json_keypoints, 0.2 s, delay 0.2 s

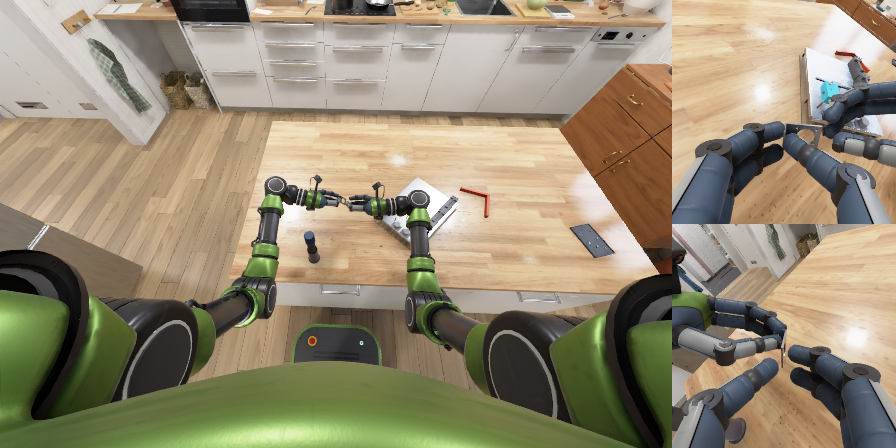R 592 -34 186, 45 76 -46, 68 -63 -37, 9, tips 0 -14 146, 12 12 146, -12 12 147. L 615 22 174, 46 -67 -58, -67 -69 27, 0, tips 0 7 145, 12 -8 146, -12 -7 147. Base. Camera 101 2 876, 50 2 -87, 4 -100 0
{"right": {"points": [538.2, -126.2, 241.0, 582.4, -25.4, 191.0, 602.2, -43.5, 180.2], "thumb": [0.0, -13.6, 145.6], "index": [11.5, 12.2, 146.4], "middle": [-11.5, 12.5, 146.6]}, "left": {"points": [560.4, 102.3, 243.6, 608.5, 14.8, 176.4, 622.0, 28.6, 171.0], "thumb": [0.0, 7.4, 145.4], "index": [11.5, -7.5, 146.3], "middle": [-11.5, -7.1, 146.6]}, "base": [0.0, 0.0, 0.000]}

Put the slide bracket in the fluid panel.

{"right": {"points": [537.2, -128.4, 236.2, 581.7, -25.4, 191.3, 601.0, -43.2, 178.9], "thumb": [0.0, -13.9, 145.7], "index": [11.5, 12.5, 146.5], "middle": [-11.5, 12.7, 146.2]}, "left": {"points": [560.2, 102.1, 243.5, 608.4, 14.5, 176.3, 621.8, 28.3, 170.9], "thumb": [0.0, 2.2, 143.1], "index": [11.5, -3.0, 144.6], "middle": [-11.5, -3.5, 145.2]}, "base": [0.0, -0.1, 0.000]}
